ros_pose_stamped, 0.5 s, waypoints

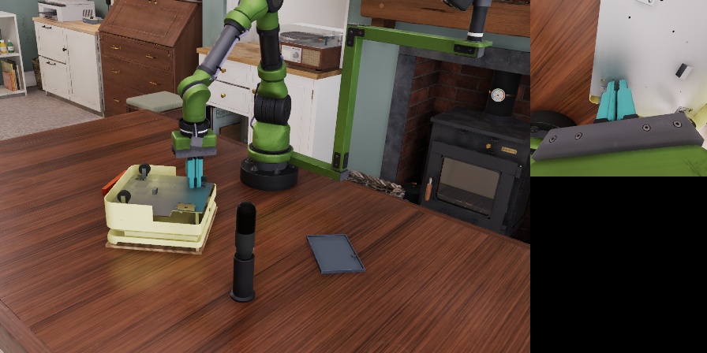R 318 31 861, -2 -4 -100, 89 -47 0, 6. Camera 1057 870 1362, -70 -59 -40, -66 75 5
pose: {position: {x: 0.3184, y: 0.0313, z: 0.8611}, orientation: {x: 0.856, y: 0.517, z: -0.019, w: 0.010}}
gripper: {position: 0.0061}

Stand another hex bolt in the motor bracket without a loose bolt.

pose: {position: {x: 0.3208, y: 0.0344, z: 0.8870}, orientation: {x: 0.851, y: 0.524, z: -0.018, w: 0.014}}
gripper: {position: 0.0211}
